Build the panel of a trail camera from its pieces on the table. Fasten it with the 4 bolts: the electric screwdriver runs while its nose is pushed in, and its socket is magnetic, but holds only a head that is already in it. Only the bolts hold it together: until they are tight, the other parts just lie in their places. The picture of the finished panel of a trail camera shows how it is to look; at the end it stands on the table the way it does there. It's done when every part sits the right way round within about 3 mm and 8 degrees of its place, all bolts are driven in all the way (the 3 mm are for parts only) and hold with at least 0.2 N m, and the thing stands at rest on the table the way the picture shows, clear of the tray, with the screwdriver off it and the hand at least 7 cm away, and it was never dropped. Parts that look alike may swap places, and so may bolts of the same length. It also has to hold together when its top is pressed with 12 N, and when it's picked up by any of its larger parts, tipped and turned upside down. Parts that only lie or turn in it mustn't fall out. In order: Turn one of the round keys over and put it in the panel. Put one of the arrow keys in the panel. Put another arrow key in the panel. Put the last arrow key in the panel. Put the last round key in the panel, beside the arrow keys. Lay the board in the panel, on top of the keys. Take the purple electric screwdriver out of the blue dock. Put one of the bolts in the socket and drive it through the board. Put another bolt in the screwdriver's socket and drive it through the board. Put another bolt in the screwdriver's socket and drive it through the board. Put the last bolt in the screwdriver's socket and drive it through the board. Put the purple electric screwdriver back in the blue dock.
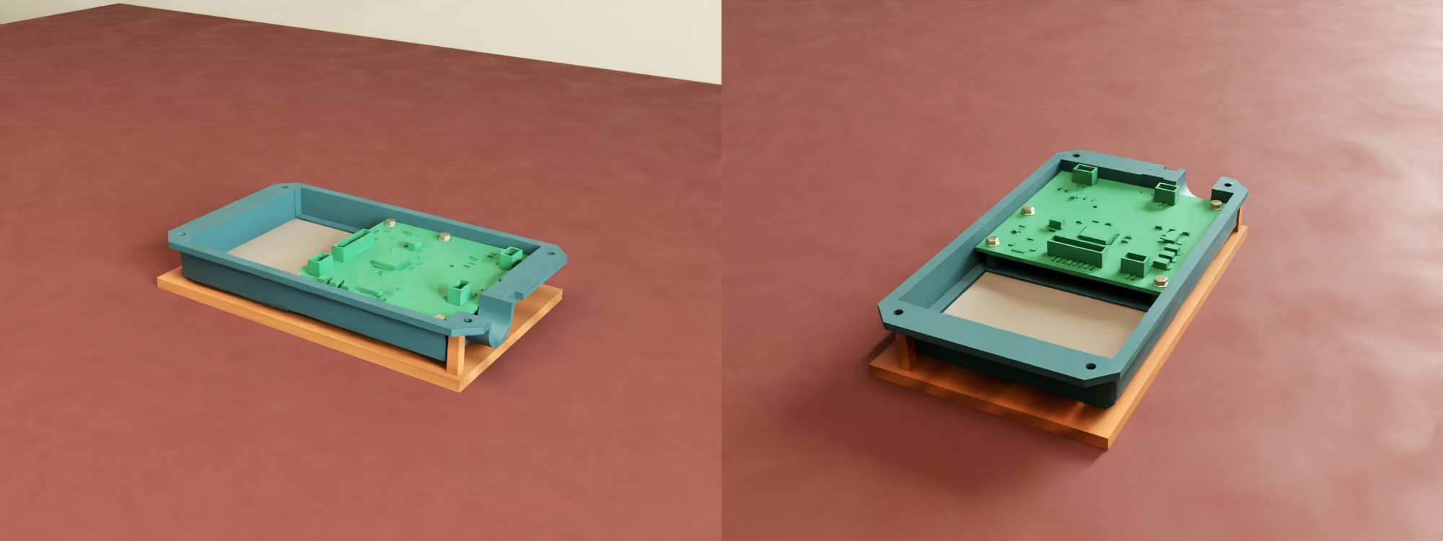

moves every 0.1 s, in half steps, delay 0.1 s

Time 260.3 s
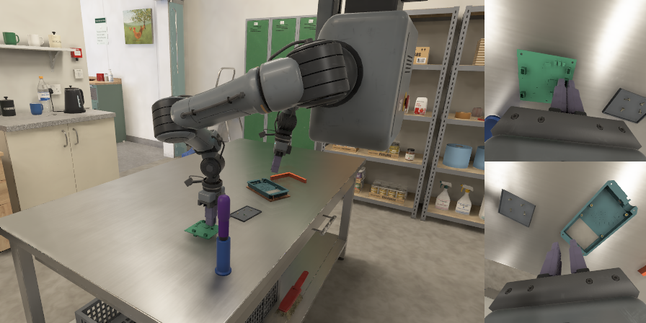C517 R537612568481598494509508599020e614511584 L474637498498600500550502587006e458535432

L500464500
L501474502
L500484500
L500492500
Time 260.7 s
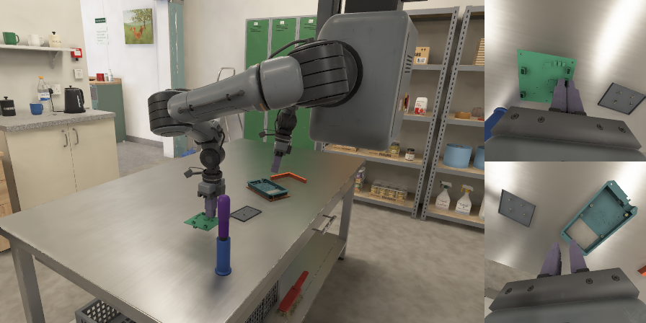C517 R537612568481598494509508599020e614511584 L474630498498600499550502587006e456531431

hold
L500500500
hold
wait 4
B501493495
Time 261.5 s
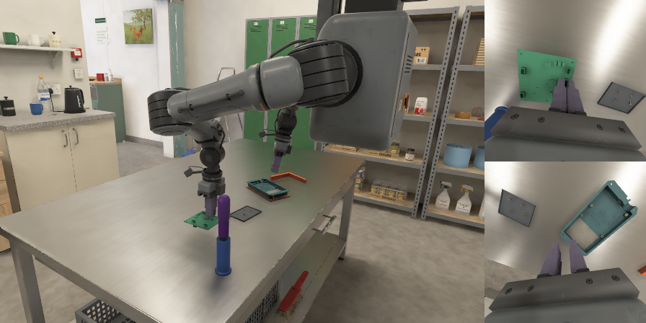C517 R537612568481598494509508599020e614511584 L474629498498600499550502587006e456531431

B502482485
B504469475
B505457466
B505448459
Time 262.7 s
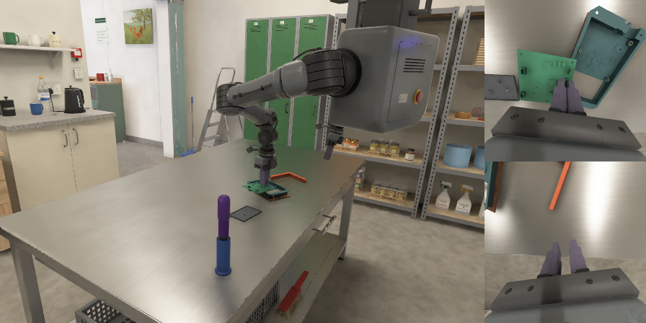C517 R611612621480598500540508591020e687511611 L529629575498600500575502566006e488531515

B501489491
hold
hold
hold
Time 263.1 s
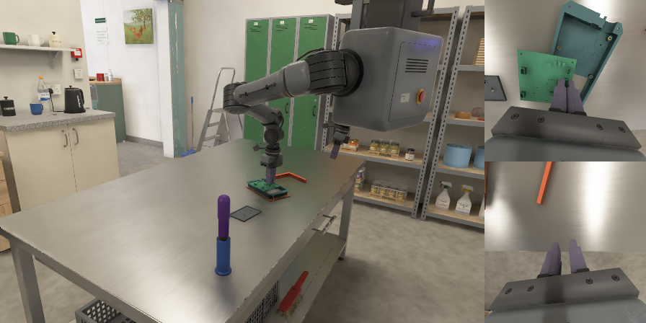C517 R616612624479598501542508590020e696511613 L533629580498600500577502564006e494531524

hold
hold
hold
hold
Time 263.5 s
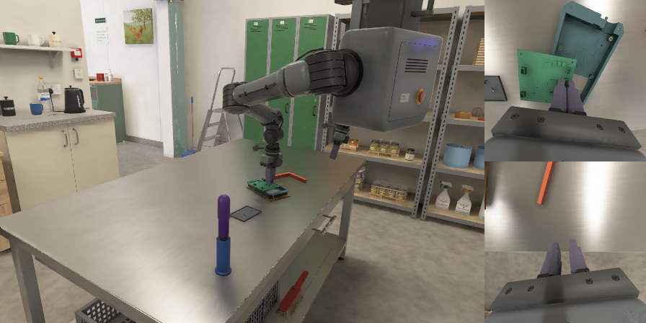C517 R616612624480598501542508590020e695511613 L533629580498600500577502564006e494531524

hold
hold
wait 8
L500500500500502500500
L500500500500506500500
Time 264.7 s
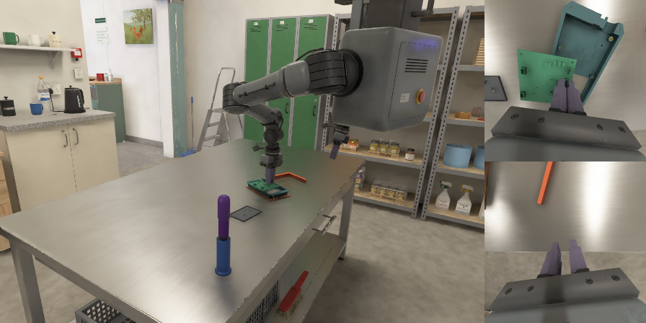C517 R616612624480598501542508590020e695511613 L533629580498600500577502564006e494531524

L499500503500514500500
L500500504498520501500
L500500504498526501500
L500500504498534501500
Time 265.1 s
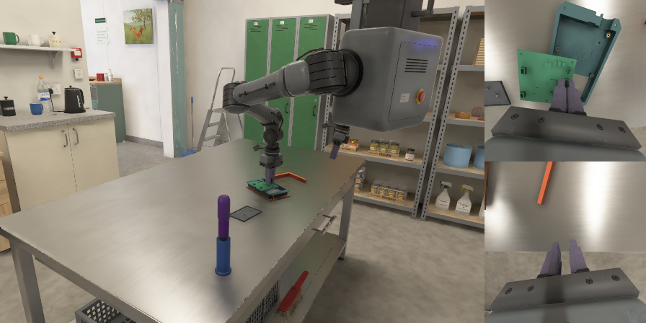C517 R616612624480598501542508590020e695511613 L533629580497600500583502556006e494530524

L500502504498536501500
L500502504498536501500
L500502504498536501500
L499500507500536500500
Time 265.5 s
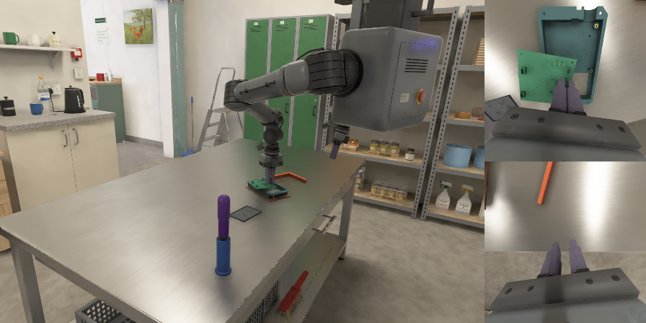C517 R616612624480598501542508590020e695511613 L533630581497600499595503532006e495528526

L499500507500536500500
L500500504498536501500
L502502504497536499500
L501502506498536501500
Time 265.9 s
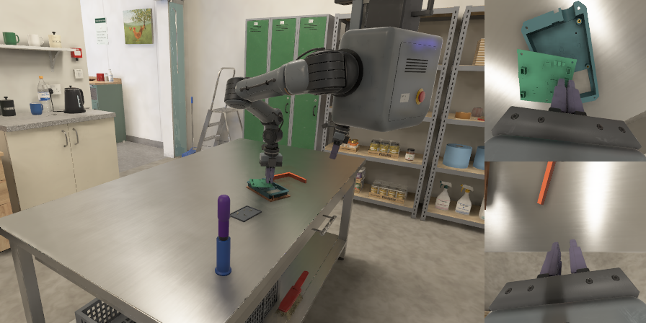C517 R616612624480598501542508590020e695511613 L533630582496600499600504504006e496526528

L498500505498536501500
L500500504498536501500
L500502504500536500500
L501502506499536498500
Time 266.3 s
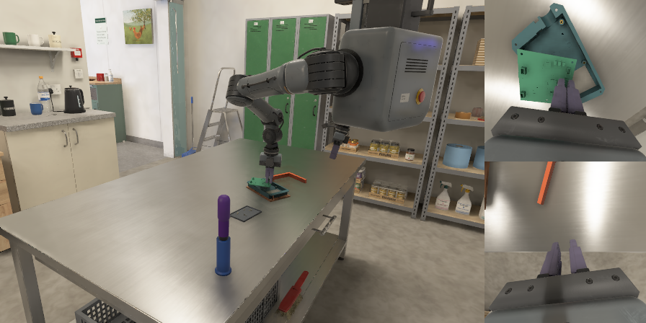C517 R616612624480598501542508590020e695511613 L533630583496600499597504476006e498524530

L499502507497536499500
L501500506498536501500
L500502504500536500500
L500502504500536500500
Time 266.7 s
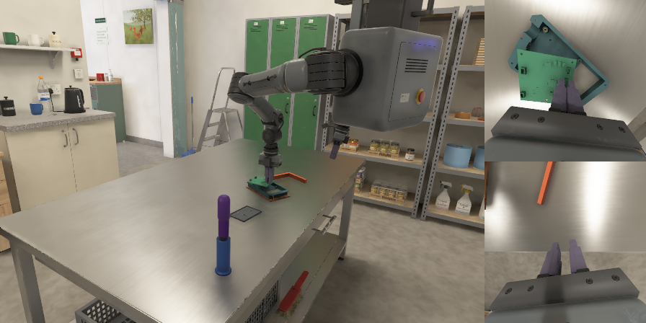C517 R616612624480598501542508590020e695511613 L533631584496600499587503450006e500522532

L500500504500536500500
L501500506500536500500
L500500504497534499500
L499500503497530499500
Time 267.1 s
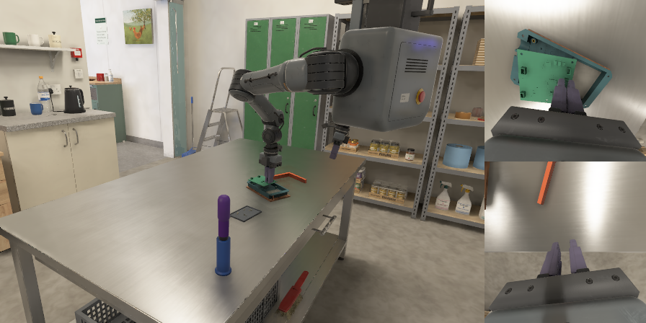C517 R616612624480598501542508590020e695511613 L533631585496600500569503428006e501520533

L500500504500524500500
L499500503500516500500
L498500501500508500500
hold
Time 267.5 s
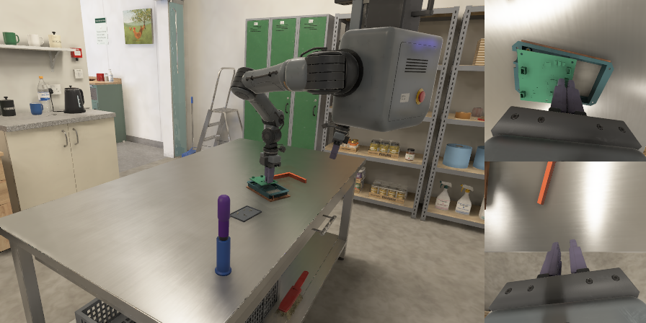C517 R616612624480598501542508590020e695511613 L533631586496600500555502416006e502519534

L500500500
L502500499500500500500
hold
L500500500
hold
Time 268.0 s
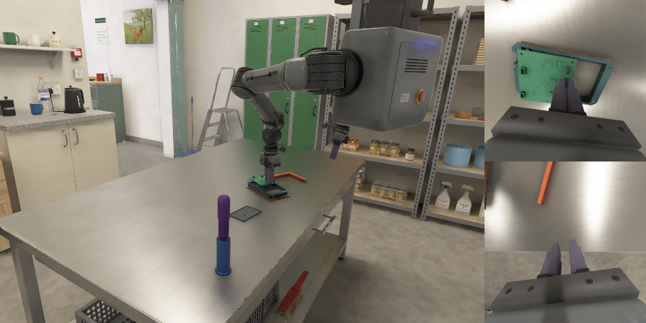C517 R616612624480598501542508590020e695511613 L533631586496600500553502415006e502518534

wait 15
L503500501503502492500
L504502500505504482500
L502504499506502481500
L500508500506500486500
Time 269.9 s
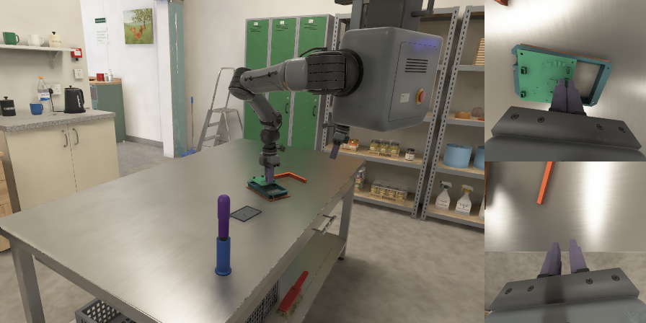C517 R616612624480598501542508590020e695511613 L534631586503600501552500415006e500519532

L500512500505500491500
L500512500
L500510500502500499500
L500508500
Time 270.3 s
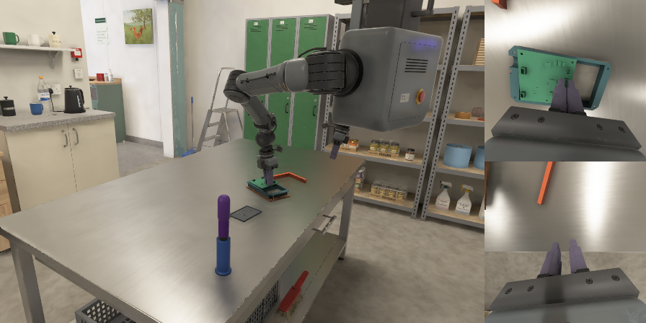C517 R616612624480598501542508590020e695511613 L534634586510599505552499415006e496521529

L497506499
L496502497
L496500497
L495500498
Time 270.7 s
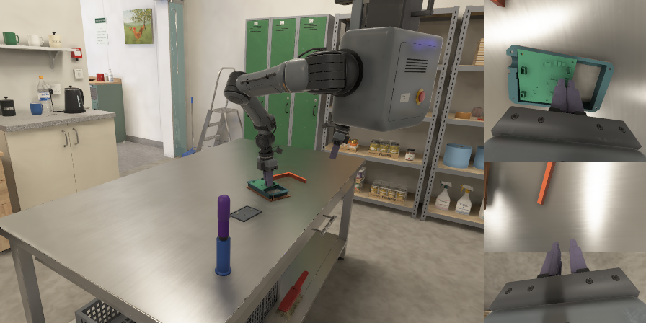C517 R616612624480598501542508590020e695511613 L533635586510599505552499415006e496522529

L497500499498500501500
L500500500497500504500
L500502500496500506500
L500504500495500509500
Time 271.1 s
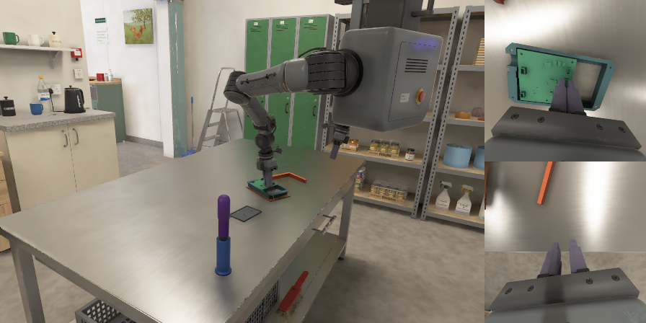C517 R616612624480598501542508590020e695511613 L533635585510599504552499415006e497522529

L501504502495500509500
L501504502495500509500
L500502500496500506500
hold
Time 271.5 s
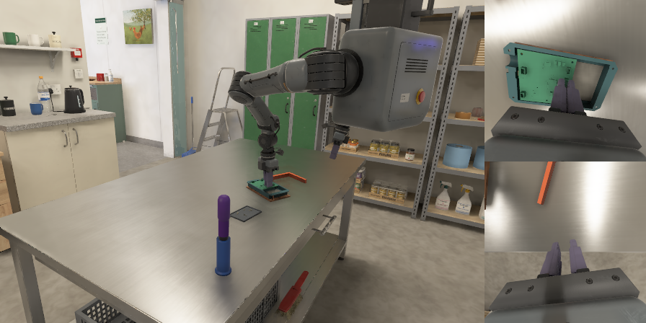C517 R616612624480598501542508590020e695511613 L533636585503600500552499415006e501522533

L500500500
hold
hold
hold
hold
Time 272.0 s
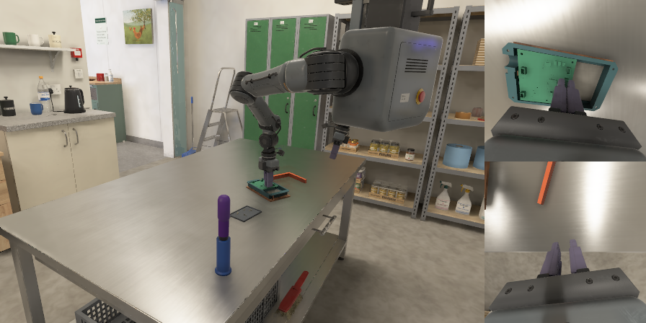C517 R616612624480598501542508590020e695511613 L533636585502600500552499415006e502522533

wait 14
L499500503498500501500
L500498504497500499500
L500498504
L499500503
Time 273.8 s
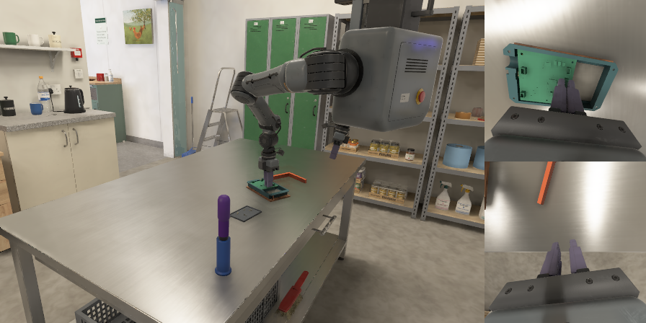C517 R616612624480598501542508590020e695511613 L533636586502600498552498415006e502522534

hold
L500502500
L497502499
hold
hold
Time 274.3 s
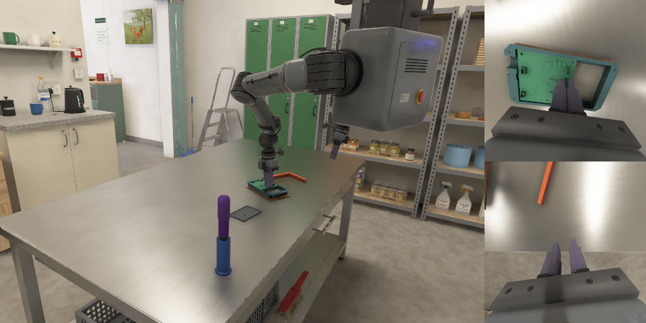C517 R616612624480598501542508590020e695511613 L533636586502600499552498415006e502522534

L500500500
L501502502
hold
hold
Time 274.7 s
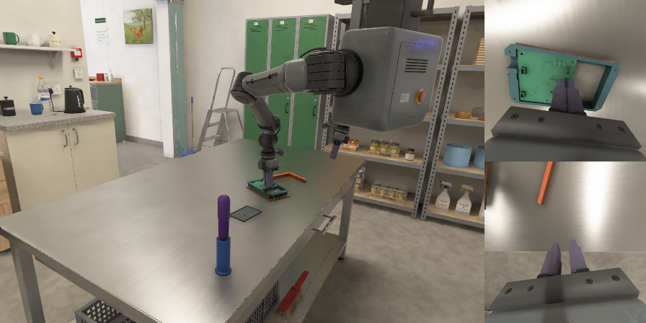C517 R616612624480598501542508590020e695511613 L533636586502600499552498415006e503522534

hold
L498500501
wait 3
L500500500
L502500499
hold
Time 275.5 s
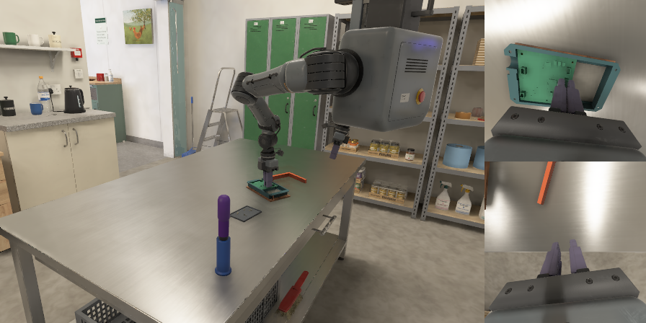C517 R616612624480598501542508590020e695511613 L532637586502600499552498415006e503523534

hold
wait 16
L500502500
L500504500
hold
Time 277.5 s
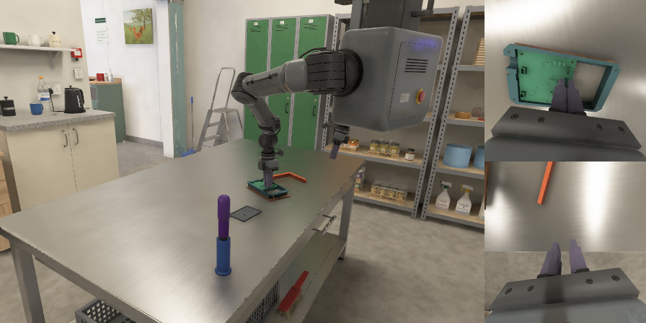C517 R616612624480598501542508590020e695511613 L533637586502600499552498415006e503523534

L501502502
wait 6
L501500502500500500515
L501500502500500500509
hold
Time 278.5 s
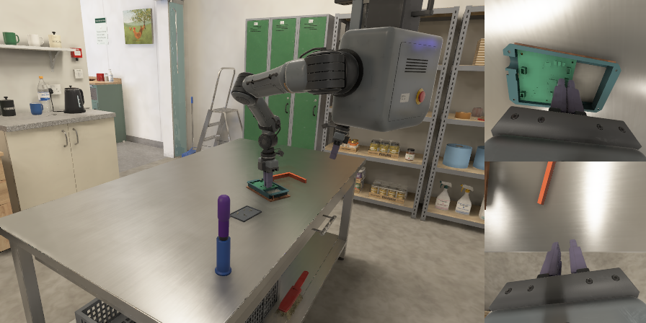C517 R616612624480598501542508590020e695511613 L533637586502600499552498415006e503523534

hold
hold
L499500498
L499498498
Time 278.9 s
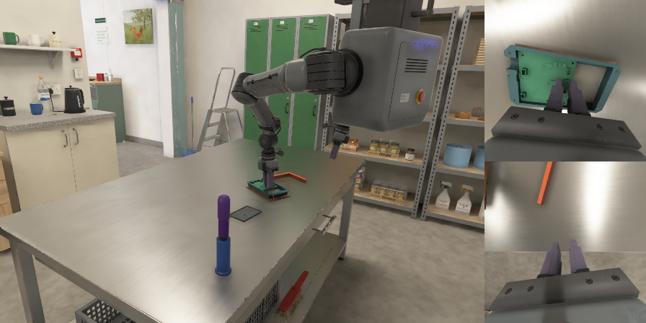C517 R616612624480598501542508590020e695511613 L533637587502600499552498415015e503523534

L499488498
L500478500
L498466501e491470500
L498456501
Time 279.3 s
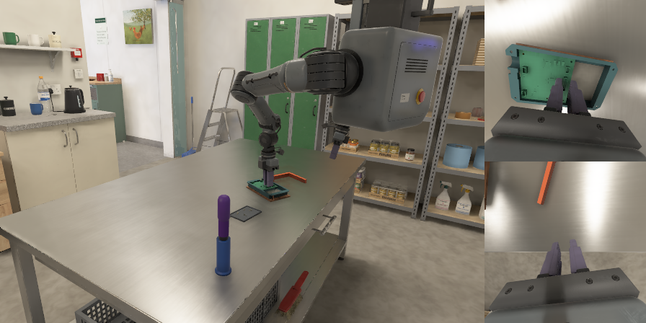C517 R616612624480598501542508590020e695511613 L533635586502600499552498415015e502521534

L499456498
L499464498500500500500
L502480499
L500492500
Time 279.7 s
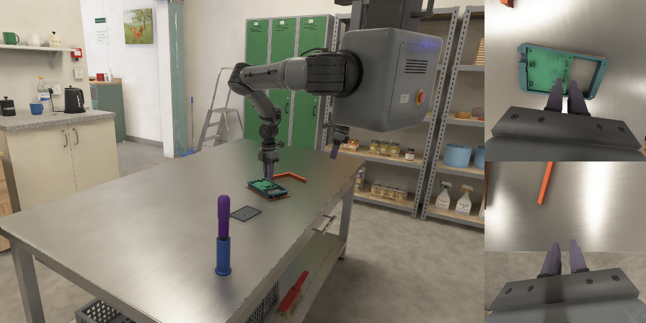C517 R616612624479598501542508590020e695512613 L533626586502600499552498415015e500514533

hold
hold
hold
hold
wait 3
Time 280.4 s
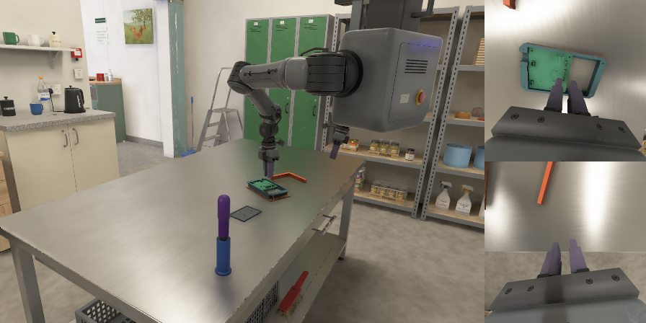C517 R616612624480598501542508590020e695512613 L533625586502600499552498415015e500514533

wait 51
R500494500e498490501 L500494500
R500482500e498480501 L500482500
R500470500e500468500 L501470502
R500460500e500460500 L501460502
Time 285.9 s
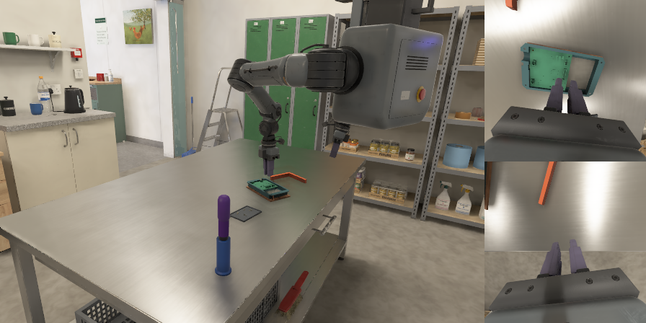C517 R616609624480598501542508590020e695509613 L533622586502600499552498415015e500512533

R498450501e498450501 L500452500e500452500
R500444500e498442501 L500444500e499444498
R500438500e500436500 L500438500e500438500
R501434502e500434500 L500434500e502434499
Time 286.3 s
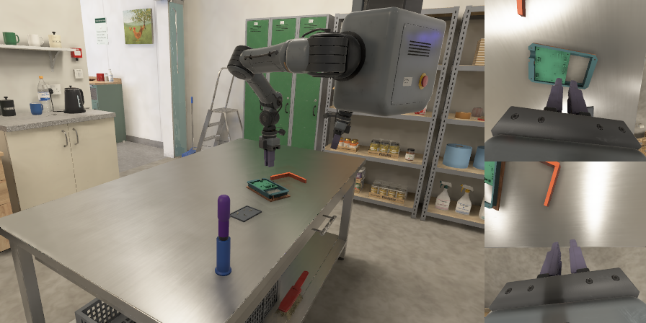C517 R616597624480598501542508590020e695498613 L533610586502600499552498415015e499501533

R500432500e498432501 L500432500e502432499
R500434500e498432501 L500432500e502432499
R500438500e498436501 L500438500e502438499
R500444500e498442501 L500444500e504444498
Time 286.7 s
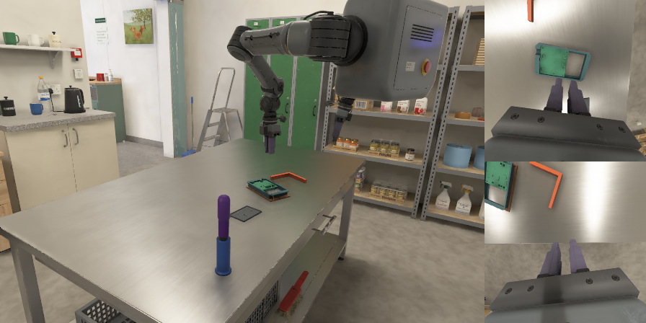C517 R616583624479598501542508590020e695483613 L533595586502600499552498415015e499486533

R500450500e498450501 L500450500e504450498
R500460500e500460500 L500460500
R500472500e500472500 L499474498
R500484500 L499484498
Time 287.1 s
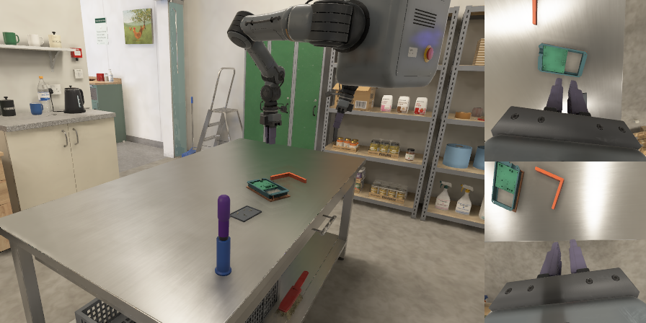C517 R616572624480598501542508590020e695472613 L533585586502600499552498415015e499475533

hold
hold
hold
hold
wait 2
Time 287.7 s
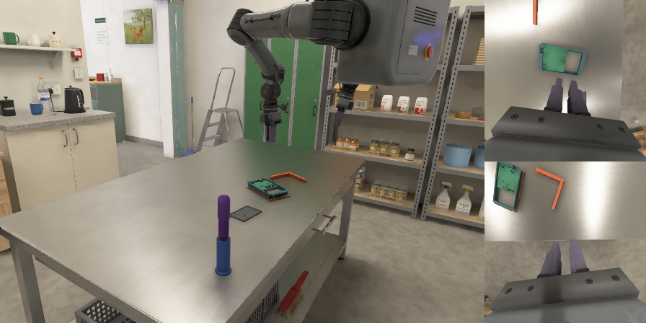C517 R616571624480598501542508590020e695471613 L533584586502600499552498415015e499473533

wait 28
B500504505
B499511515
B499519527
B498528538
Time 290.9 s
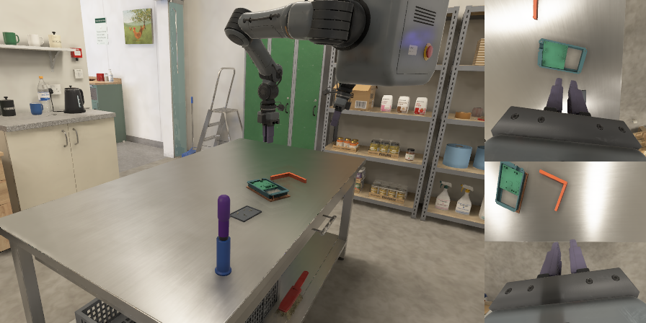C517 R611571623480598500540508591020e692471613 L528584582502600499555498416015e497473529

L497500499 B497536548
B496542557
B495547565
B494550570
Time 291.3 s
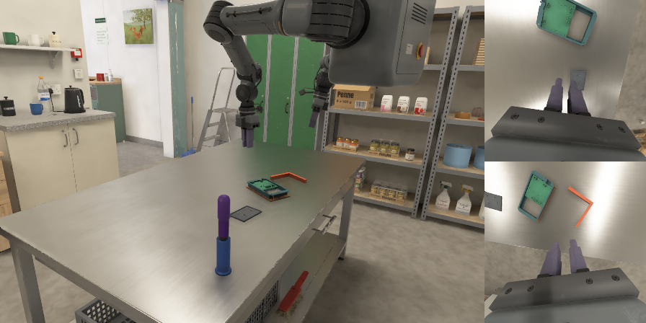C517 R578571610480598497525508597020e663471614 L503584557502600499567498426015e482473503

B494553573
B494554575
B493553575
B493551572
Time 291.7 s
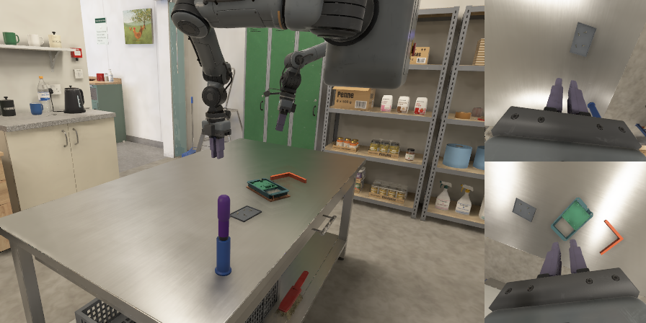C517 R537571583481598492502508600020e619471606 L475583514502600500582498443015e468473458

B495549567
B496544560
B496538552
B497530543
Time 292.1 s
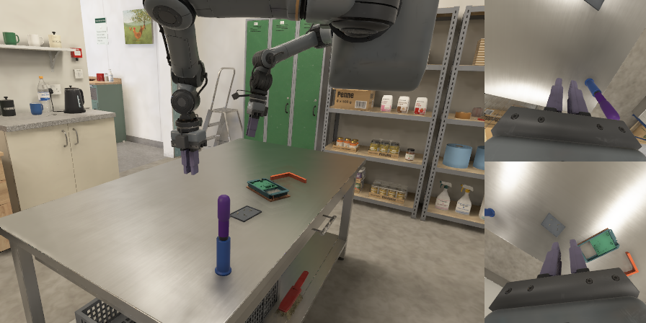C517 R506571551483598489482508598020e581471591 L460583472502600500592498461015e464473414

B498523532
B499515521
hold
hold
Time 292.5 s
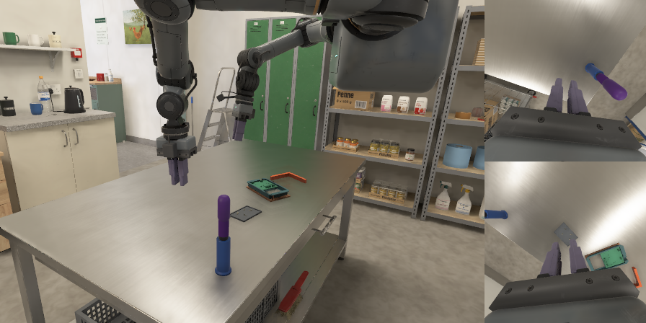C517 R495571536484598487474508596020e563471580 L456584453502600500595498469015e466473392

hold
hold
hold
hold
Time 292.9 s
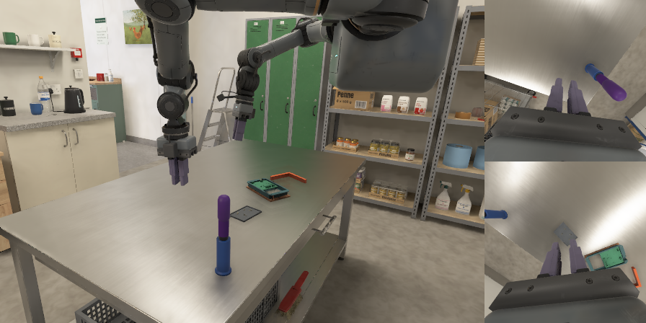C517 R496571537484598487474508596020e563471580 L457584454502600500595498469015e466473392

R500500500
hold
hold
hold
hold
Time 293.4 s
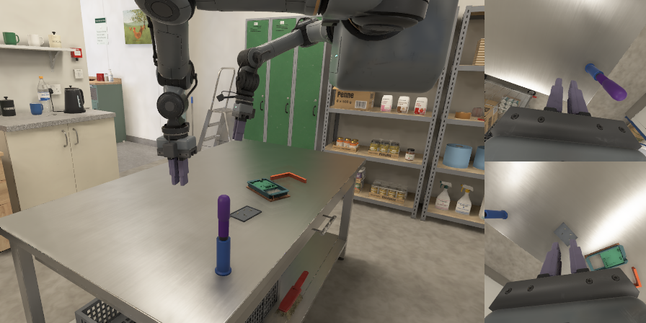C517 R496571537484598487474508596020e563471580 L457584454502600500595498469015e466473392

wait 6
R499500498500500500528 L499500498
R499500489 L497502490
R498500477502498499500 L496506478501498502500
R495502458e464506495 L494514456503496501500
R494502438503496496500e449514491 L492520437504494503500
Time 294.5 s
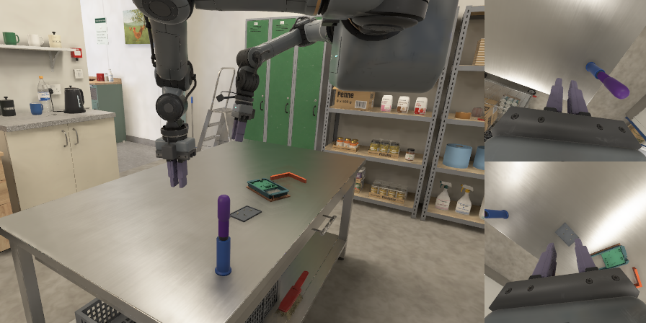C517 R495571533484598488473507596045e561470579 L456585451501600501595499470015e465473389

R495502420505494496500 L491526422504492505500
R493500412505494496500 L494528410504492505500
R490500407503494496500 L499528407506492504500e503524396
R492504406505494496500e395492453 L504532407506490504500
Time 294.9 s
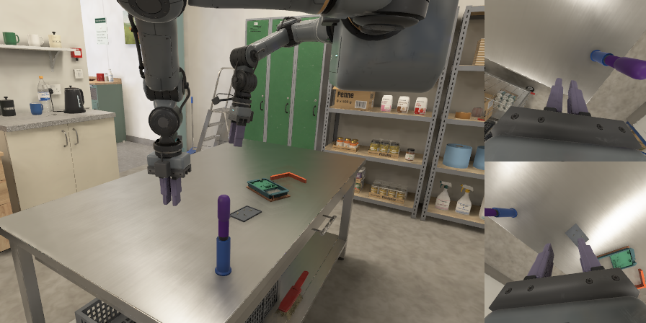C517 R494571516488599490469505595048e545471576 L455590432498600504597503476015e464474373

R495502402505494496500 L507532405506490504500e520532395
R490502402503494496500 L506530406504492505500e528540389
R494504405505494496500e403500425 L512534401504492503500
R495500407505494496500 L512530405506490504500e539516406
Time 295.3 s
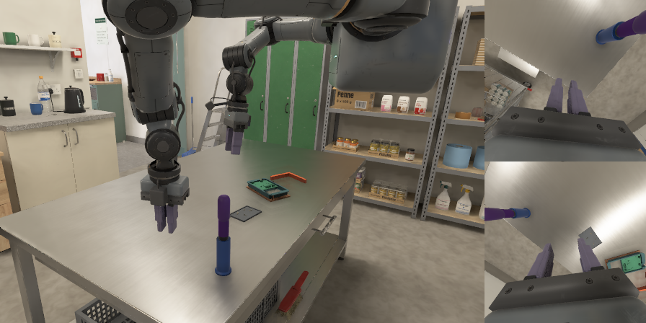C517 R492572497490599493466504594048e522471563 L456597414495600508598506482015e468482349

R488500406505494496500 L506530408506490504500e552526401
R493506408504494494500 L514534404505492502500
R492502406503494496500 L511530404506492504500
R493504408505494496500e442496399 L509532409506492504500e565522419
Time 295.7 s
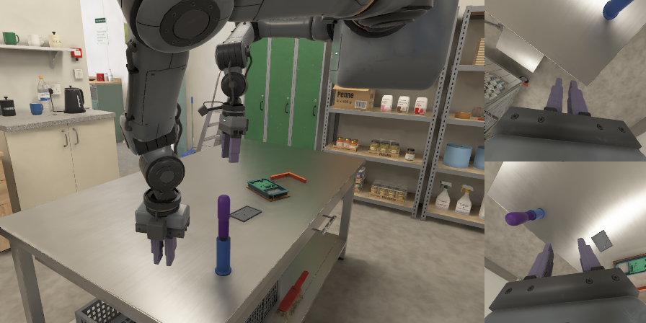C517 R490572474495600496461501592048e504471543 L459605390492599512599509490015e479486329

R493502408505494496500 L510528415506492504500
R491502409503494496500 L508524425504492503500
R493500417503494496500 L504516449504494503500
R495502429503494496500 L502510468
